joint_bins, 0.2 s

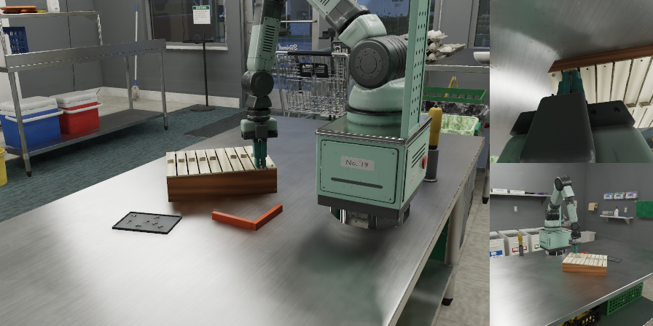R joints 13 42 19 135 -52 12 -78, 318 6 92, -5 5 -100, 75 66 0, 6. Camera -332 1118 513, 51 -80 -31, -85 -53 -3

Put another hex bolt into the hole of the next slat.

128 128 127 129 128 127 128 0
